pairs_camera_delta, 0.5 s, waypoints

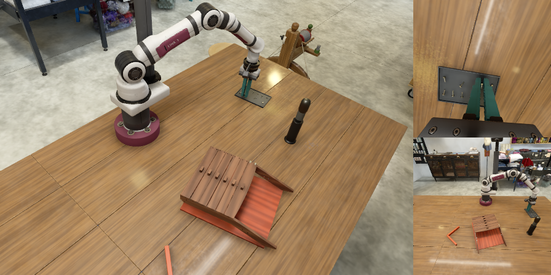R 175 -201 1336, -8 69 72, -88 -38 27, 6. Camera 829, 8 -69 -72

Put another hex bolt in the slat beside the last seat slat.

position x=-4 y=+61 z=-114 rotation rx=-21.6 ry=-7.1 rz=-19.5 grip=-6
